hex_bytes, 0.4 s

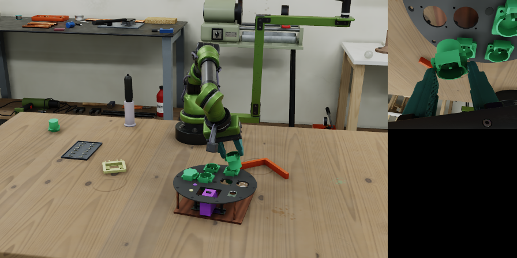R 111 555 1265, 32 84 43, -95 25 20, 41. Camera 1466, 0 36 93, 100 -1 0

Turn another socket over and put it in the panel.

9408FB8797FA82A917AAF
